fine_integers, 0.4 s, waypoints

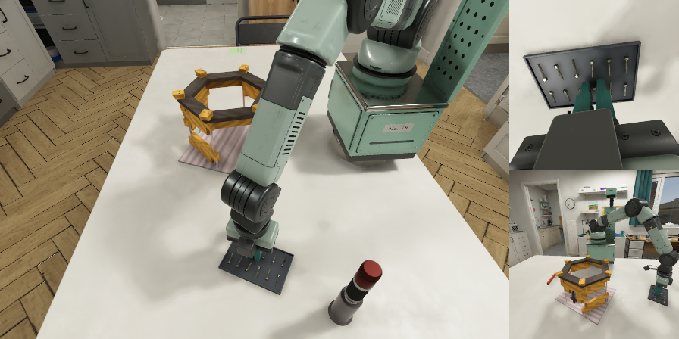R 382 366 23, -2 -4 -100, 91 -40 0, 10. Camera 395 648 584, -4 -70 -72, -100 7 -1
38150,36569,2325,26122,17026,-645,1021

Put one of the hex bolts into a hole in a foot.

38175,36574,1525,26125,17029,-629,1021
